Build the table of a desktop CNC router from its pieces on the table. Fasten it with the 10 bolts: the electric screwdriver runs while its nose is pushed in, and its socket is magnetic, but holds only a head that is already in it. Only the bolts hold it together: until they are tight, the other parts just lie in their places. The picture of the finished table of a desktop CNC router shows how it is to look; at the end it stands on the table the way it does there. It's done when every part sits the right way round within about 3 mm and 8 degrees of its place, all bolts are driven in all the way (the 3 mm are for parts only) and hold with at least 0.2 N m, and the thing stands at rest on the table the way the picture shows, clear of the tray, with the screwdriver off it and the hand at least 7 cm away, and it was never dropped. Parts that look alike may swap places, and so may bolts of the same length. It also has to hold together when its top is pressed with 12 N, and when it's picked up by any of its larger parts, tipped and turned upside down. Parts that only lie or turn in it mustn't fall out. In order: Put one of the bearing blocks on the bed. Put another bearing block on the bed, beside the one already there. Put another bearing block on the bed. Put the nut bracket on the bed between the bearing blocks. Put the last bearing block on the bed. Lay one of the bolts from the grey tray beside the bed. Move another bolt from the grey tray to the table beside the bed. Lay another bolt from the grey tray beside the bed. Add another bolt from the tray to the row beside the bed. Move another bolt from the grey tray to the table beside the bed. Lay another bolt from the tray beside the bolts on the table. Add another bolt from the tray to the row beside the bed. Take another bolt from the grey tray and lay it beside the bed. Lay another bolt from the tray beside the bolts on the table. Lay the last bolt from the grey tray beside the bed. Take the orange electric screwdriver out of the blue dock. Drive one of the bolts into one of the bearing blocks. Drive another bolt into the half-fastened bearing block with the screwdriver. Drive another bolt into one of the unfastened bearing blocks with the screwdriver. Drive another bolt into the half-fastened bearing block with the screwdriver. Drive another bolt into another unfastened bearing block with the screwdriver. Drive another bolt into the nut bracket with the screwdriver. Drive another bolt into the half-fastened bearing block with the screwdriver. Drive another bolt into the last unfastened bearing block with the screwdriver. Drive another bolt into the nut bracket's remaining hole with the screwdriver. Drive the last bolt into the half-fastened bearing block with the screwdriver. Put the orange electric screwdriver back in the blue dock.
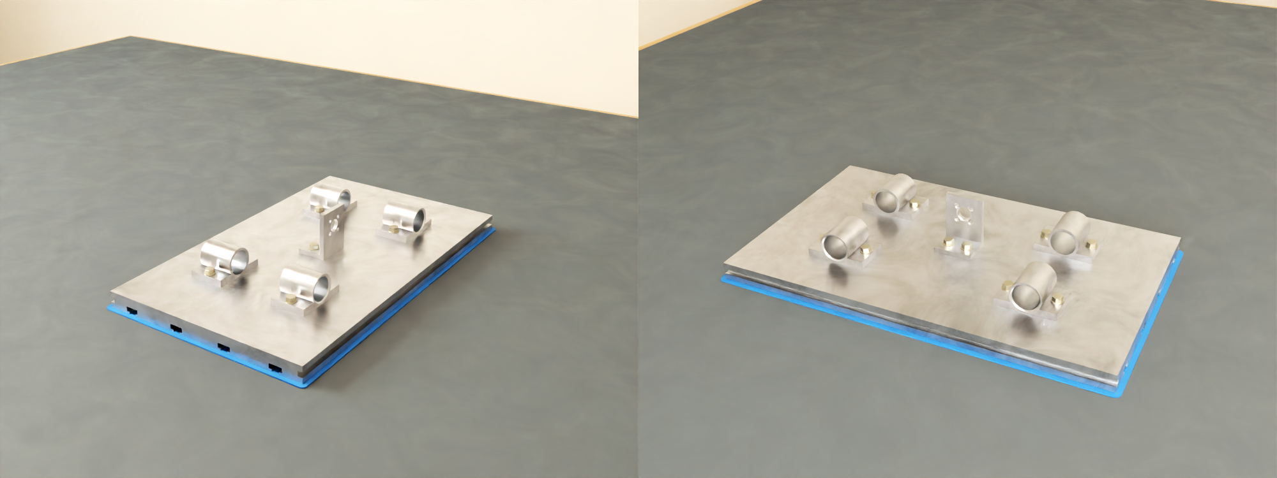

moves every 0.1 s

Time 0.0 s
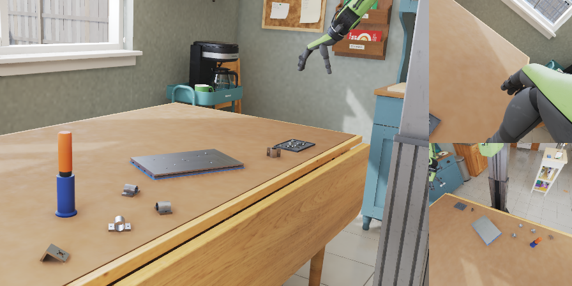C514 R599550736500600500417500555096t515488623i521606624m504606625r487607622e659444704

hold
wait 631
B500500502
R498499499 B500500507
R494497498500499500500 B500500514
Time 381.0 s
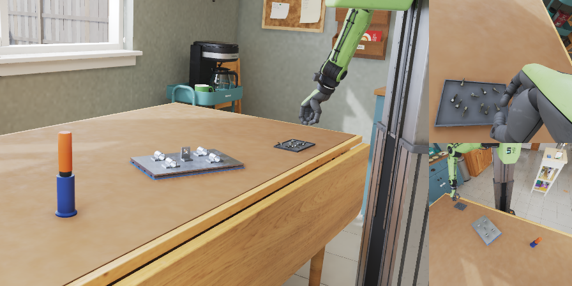C514 R594598703499595470454526585004t518533606i518561608m507543574r490540566e619482666

R482497498501497501500 B500500468
R480497497501496501500 B500500477
R479497498501496501500 B500500486
R478497498501496501500
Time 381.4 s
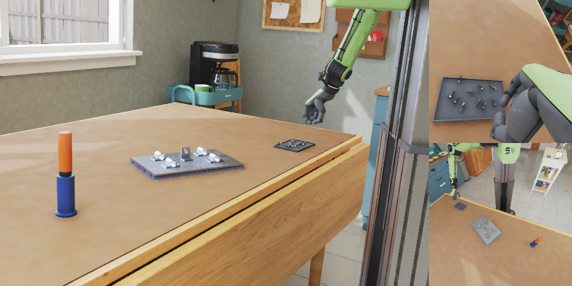C514 R596597702497596471455525586004t518533606i518561608m507543574r490540566e625481666

R480496498501496501500
R484497498501497500500
R491498499501498500500
hold
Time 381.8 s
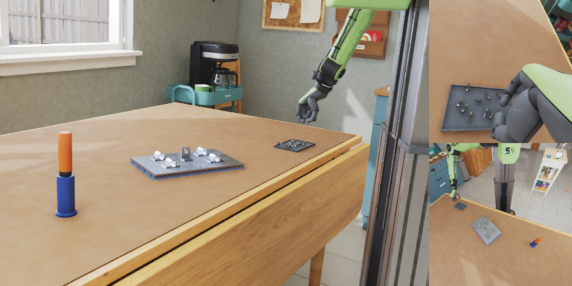C514 R589596702498596472451524584004t518533606i518561608m507543574r490540566e623480668

hold
R500500500
hold
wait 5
R500501502501501500500
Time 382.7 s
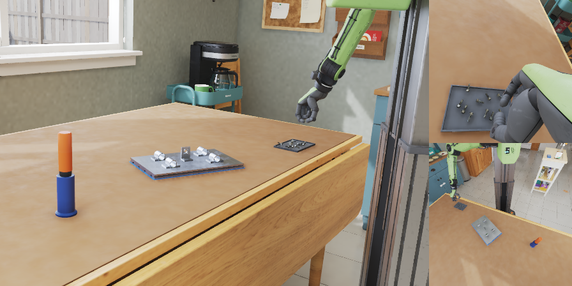C514 R589596702498596472451523584004t518533606i518561608m507543574r490540566e623480668

R499503508503502501500
R499506514505504502500
R499509518507506502500
R499513519508508502500
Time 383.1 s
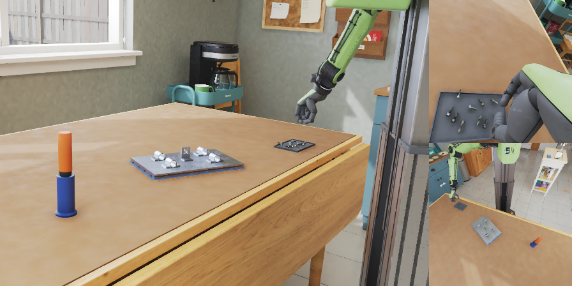C514 R588599707494598479455517588004t518533606i518561608m507543574r490540566e623485665

R499517518508509502500
R499520515507509502500
R498521510506509502500
R497522505504509501500
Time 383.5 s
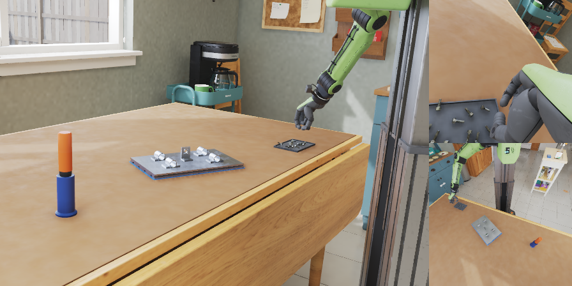C514 R588607714489599489467506594004t518533606i518561608m507543574r490540566e622499659

R497520501503507500500
R497516500502505500500
R498508500501503500500
hold
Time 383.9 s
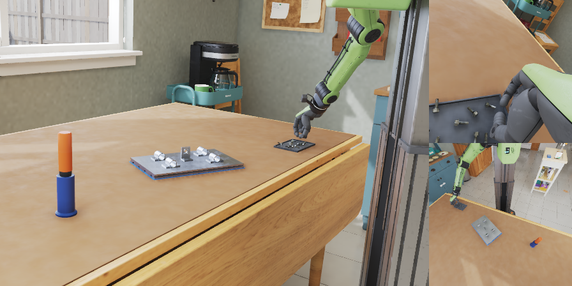C514 R586613714487599493474504597004t518533606i518561608m507543574r490540566e618507654

R500500500
hold
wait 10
R496502502501500500500
R492505504502500500500
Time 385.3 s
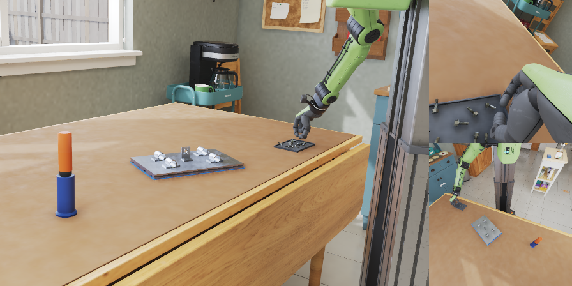C514 R586613714488599493475503597004t518533606i518561608m507543574r490540566e617507654

R490507504
R492508503501500501500
R495507501501500501500
R498505500
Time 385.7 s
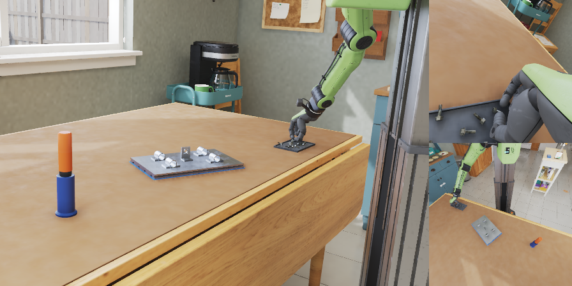C514 R583616716486599496475501597004t518533606i518561608m507543574r490540566e612512652

R500504500
R500503500
R499502500
R500503500
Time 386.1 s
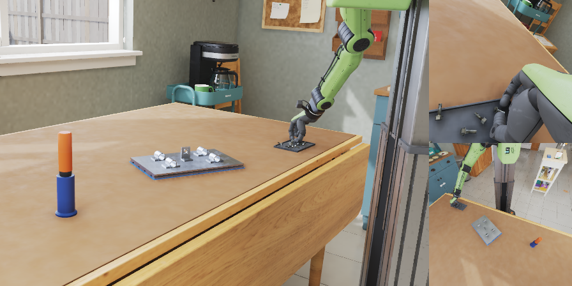C514 R583618716486599496475500597003t518533606i519560607m507543574r490540566e610514652

Ri499501501
hold
Ri499502502
Ri499503503
hold
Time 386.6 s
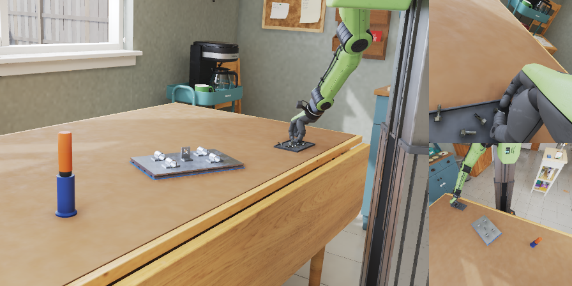C514 R582618717486599497475499597002t518533606i518559606m507543574r490540566e609514651

hold
Rt500503500i500500503
Rt500505500i500497502
Ri500497501
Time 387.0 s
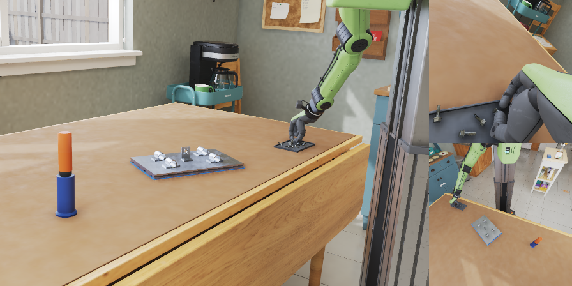C514 R582618717486599497475499597000t518536606i519557607m507543574r490540566e609514652

R500502497i500496501
Rt500502500i501496500
Ri501496500
Rt499503500i500496500
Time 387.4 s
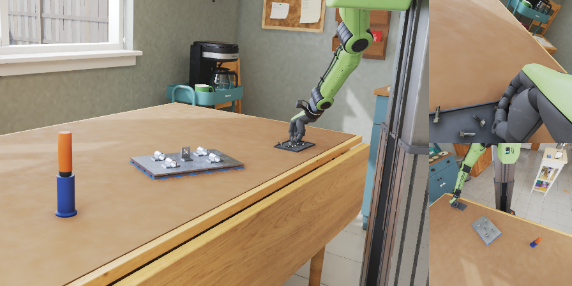C514 R582618717486599497475499597000t518539606i519554608m507543574r490540566e610514652

Rt500500499i500499500
Rt500502498i500497498m500500498r500500499
Rt501504497i501496497m500500497r500500497
Rm500500497
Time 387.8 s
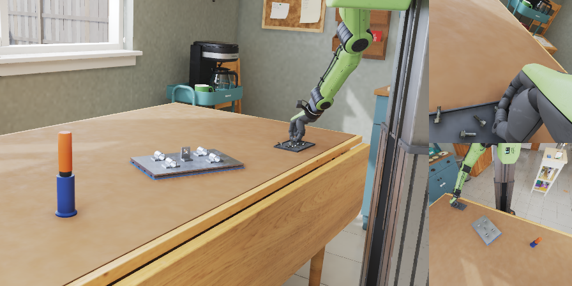C514 R582618717486599497475500597000t518539606i519553608m507543573r490540565e610514652

R501501497i501496498m500500497r500500497
R501498497m500500497r500500497
R501494498m500500497
R501490499499500499500m500500497r500500497
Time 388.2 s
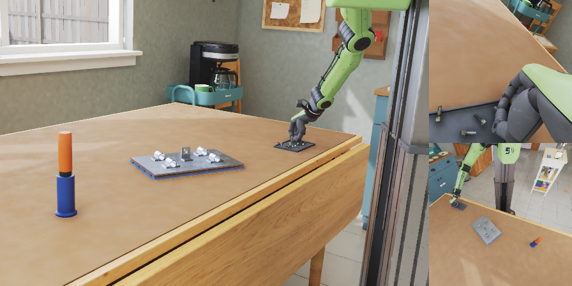C514 R582617716486599496475500597000t518539606i519553608m507543569r490540561e612512652

R500492498m500500497r500501497
Rm500500497
Rm500500497r500501498
Rm500500497r500501498
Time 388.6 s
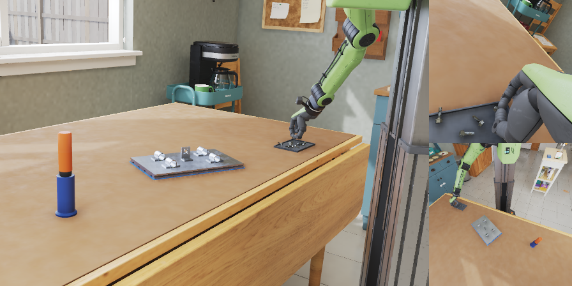C514 R583615716487599496475501597000t518539606i519553608m507543565r490541558e614510654

R500500500m500501498
Rr500501499
Rm500501499r500501499
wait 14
Rt500503499
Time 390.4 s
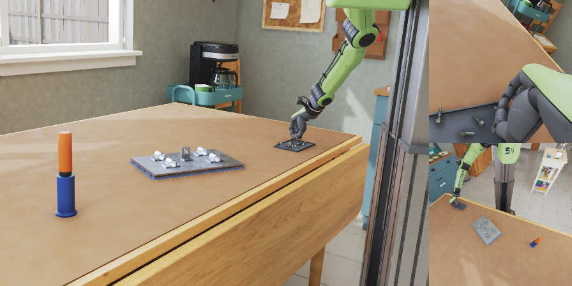C514 R583615716487599495475501597000t518539606i519553608m507545563r490543556e614510653

hold
hold
hold
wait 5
Ri501496497
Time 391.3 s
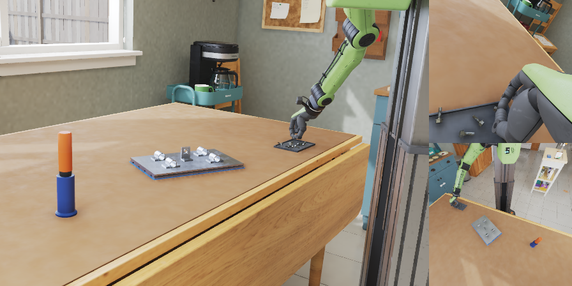C514 R583615716487599495475501597000t518539606i519553608m507545563r490543556e614510653

hold
hold
hold
hold
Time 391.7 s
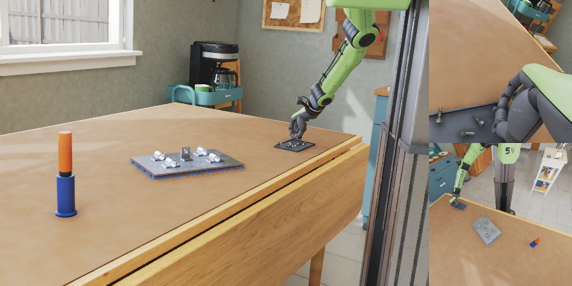C514 R583615716487599495475501597000t518539606i520553608m507545563r490543556e614510653

hold
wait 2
Rt501503498
hold
R498499499500498500500
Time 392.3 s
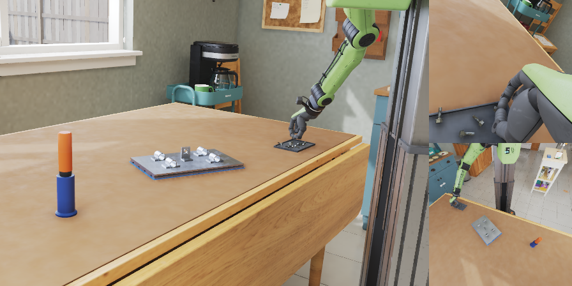C514 R583615716487599495475501597000t518539606i520553607m507545563r490543556e614510653

R495498497500496501500
R492497495500494501500
R491496494500492501500
R489495493500490501500
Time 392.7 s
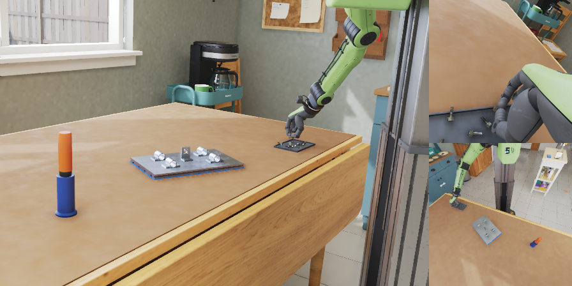C514 R579613714486599494465501594000t518539606i520553607m507545563r490543556e615509654

R487495491500488502500
R485494488500487503500
R484493486500485503500
R483492485500484503500
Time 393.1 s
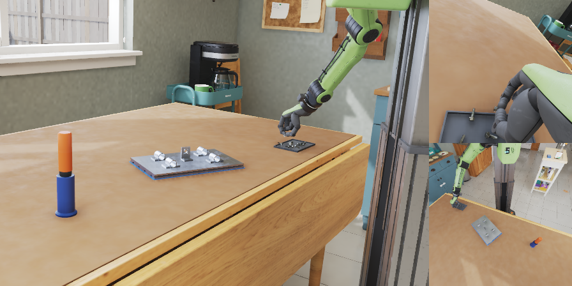C514 R573611708485598490446500584000t518539606i520553607m507545563r490543556e617507655

R483491484500484503500
R484491482500483503500
R485491481500483503500
R485490480500483504500
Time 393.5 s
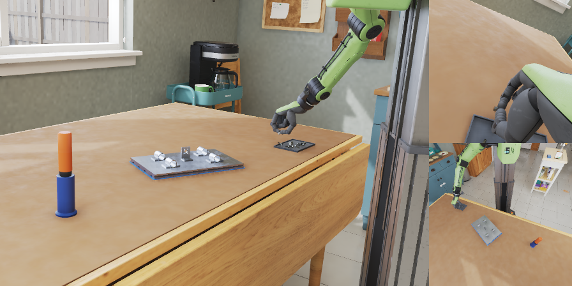C514 R567608701483598487429497571000t518539606i520553607m507545563r490543556e619504656

R486489480500484504500t501504499
R488490481500485504500
R490490482500486504500
R491491483500487504500
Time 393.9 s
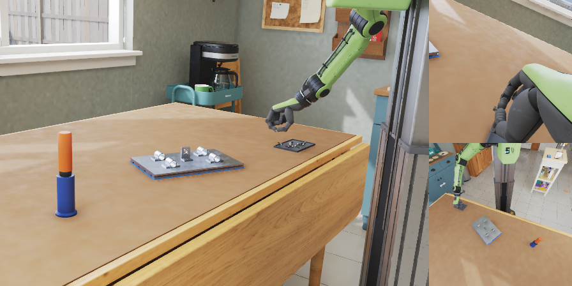C514 R561603692481597483414492551000t518539606i520553608m507545563r490543556e620501658

R492491484500488504500
R493492486500490503500
R494493487500491503500
R495494489500493502500
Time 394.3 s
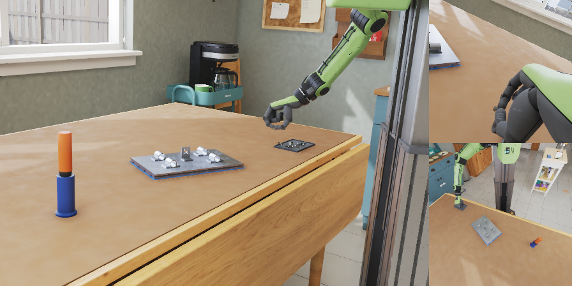C514 R558600686479596481408487538000t519539606i520553607m507545563r490543556e621499659

R497495492500495502500
R499497496500497501500
hold
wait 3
B500500501
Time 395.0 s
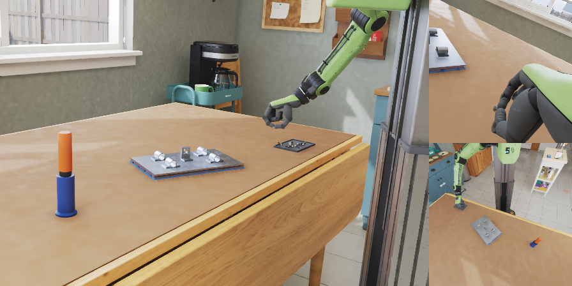C514 R558599684479596480407486534000t519539606i520553607m507545563r490543556e621498659

R497499499 B500500507
R493498497501499500500 B500500516
R487496494501498501500 B500500526
R484495492501497501500 B500500535
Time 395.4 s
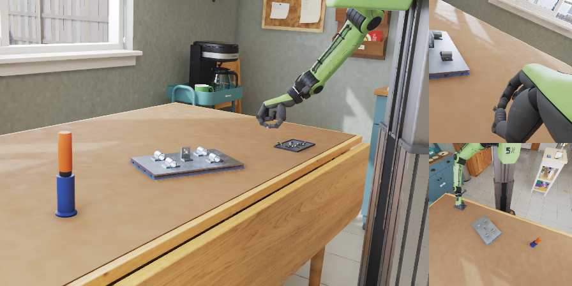C514 R550598681479596479405486529000t519539606i520553607m507545563r490543556e617498660

R484494491502497501500 B500500544
R485494490502497501500 B500500552
R487495490501498501500 B500500558
R489495491501498501500 B500500565
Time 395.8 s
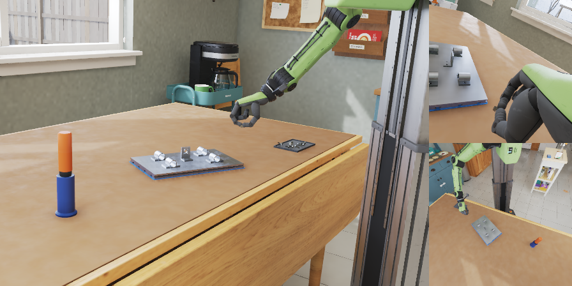C514 R525596668482596477402484510000t519539606i520553607m507545563r490543556e599497663

R490495491501498501500 B500500571
R492496491501498501500 B500500575
R494497493501498501500 B500500578
R495497494 B500500581
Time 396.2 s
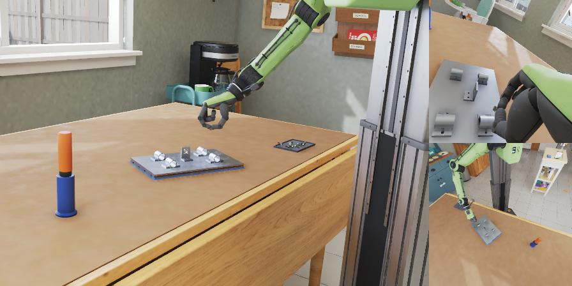C514 R502594648486596475402482489000t519539606i520553607m507545563r490543556e574497660

R496497494500499501500 B500500582
R498498496 B500500582
B500500581
B500500579
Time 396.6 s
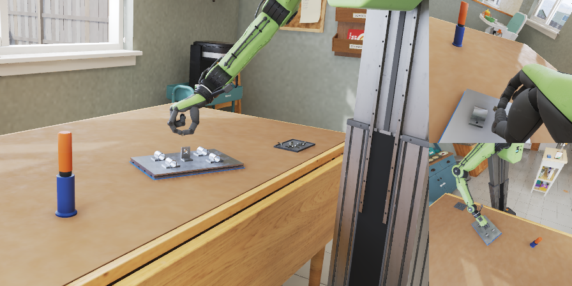C514 R479593616492596472410481461000t519539606i520553607m507545563r490543556e548497651

R501501502 B500500576
R502501504500501500500 B500500572
R502502506500501499500 B500500567
R502503508500501499500 B500500561
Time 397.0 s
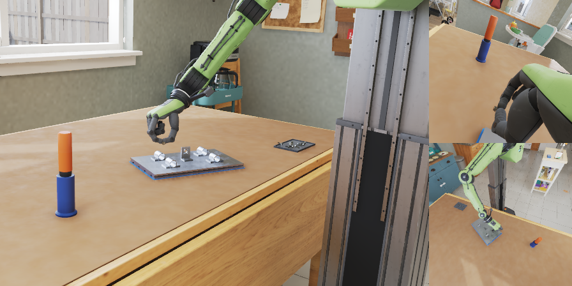C514 R468594590499596471420482443000t519539606i520553607m507545563r490543556e528497638

R502503510500502499500 B500500554
R501504511500502499500 B500500546
R501505514500502499500 B500500537
R501505515500502498500 B500500528
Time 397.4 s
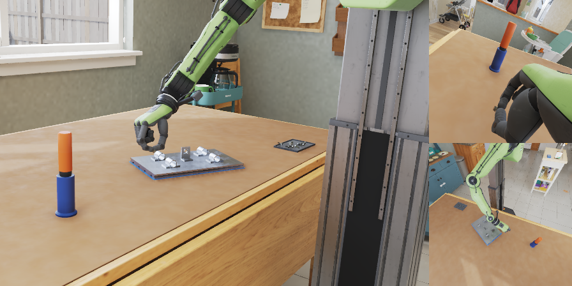C514 R464595577503596471426483435000t519539606i520553607m507545563r490543556e518497628

R502505517500503498500 B500500519
R502505518500503498500 B500500510
R501505518500503498500
R501505516500502499500
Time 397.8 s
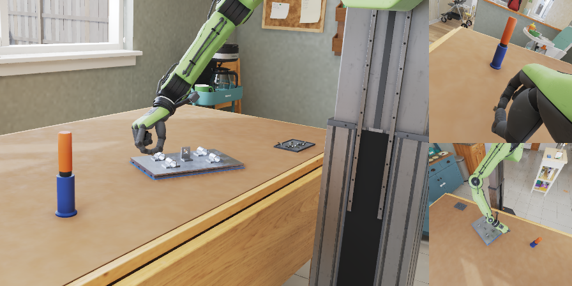C514 R463598578507596472426485434000t519539606i520553607m507545563r490543556e516497625

R501503511500502499500
R501501505
R500500502
hold
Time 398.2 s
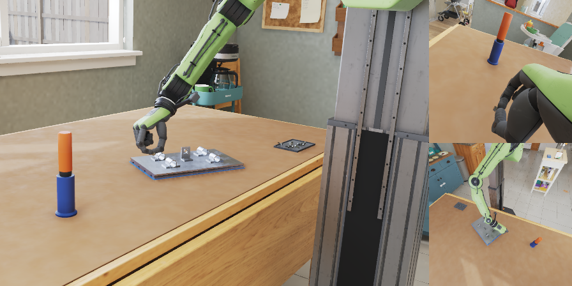C514 R463599582507596471424486436000t519539606i520553607m507545563r490543556e516498625

hold
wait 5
R501500500
R504504503501501500500
R509510506503503499500
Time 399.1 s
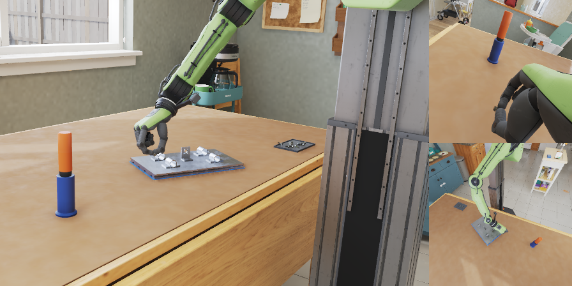C514 R464600583507596472424487437000t519539606i520553607m507545563r490543556e517498625

R513514510504505499500
R516517511504505499500
R519518512505505498500
R521519512506506498500
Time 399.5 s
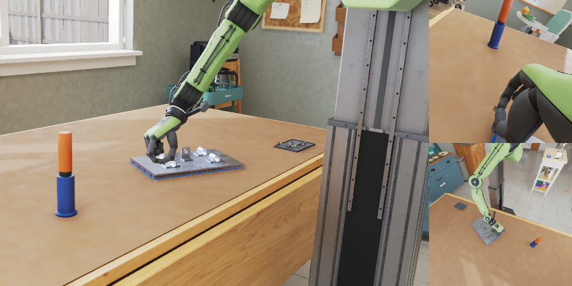C514 R471607588507597478419493442000t519539606i520553607m507545563r490543556e522501626

R520518512506505498500
R518515511505504498500
R516513509504504498500
R514511506503503498500
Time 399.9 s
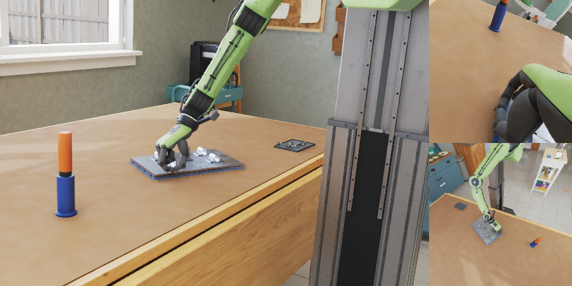C514 R478614593509598484415499447000t519539606i520553607m507545563r490543556e528505626

R509506503502502499500
R504502501
Ri500496498
hold
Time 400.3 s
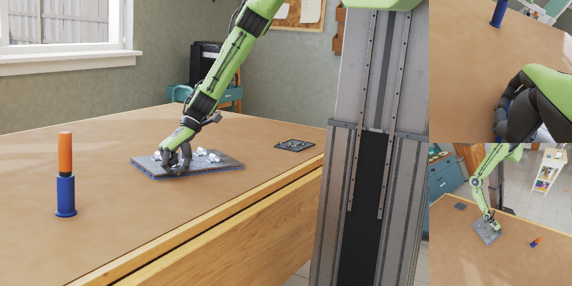C514 R480615594509599486414501448000t519539606i520553608m507545563r490543556e530505626

hold
hold
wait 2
R500501500
R499503500
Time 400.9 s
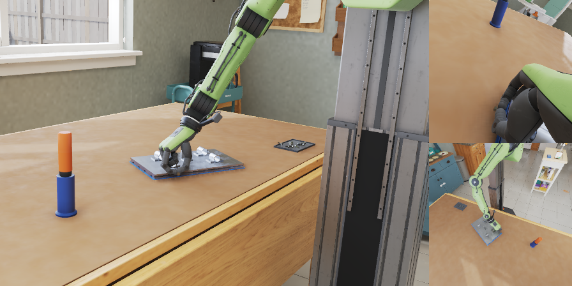C514 R480615594509599486414500448000t519539606i519553608m507545563r490543556e530505626

R498504500500501501500
R498504500
R499503500
R500503500500500501500
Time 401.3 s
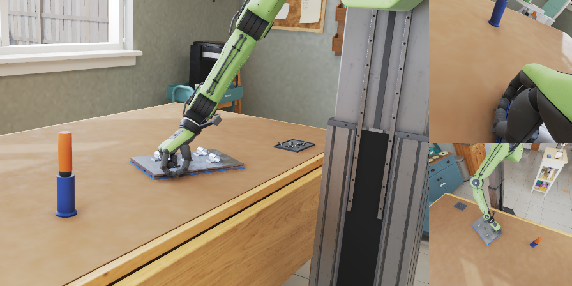C514 R479617594508599486414499449000t519539606i519553608m507545563r490543556e530507624

R500503500
hold
R501501499t500502499i500498499
Rt500499500i500501500
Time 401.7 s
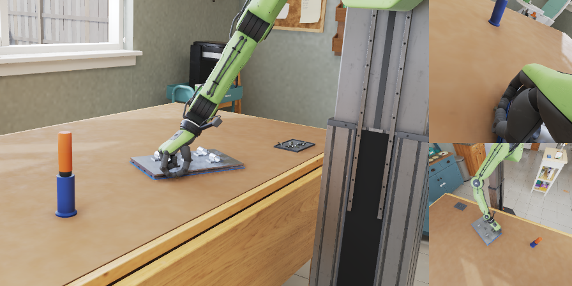C514 R480618594507599486414499449000t519539606i519553608m507545563r490543556e531508624

Rt500498500i500502500
Rt500497500i500503500
Rt500497500i500505500m500499502r500499502
Ri499504500m500499506r500499505
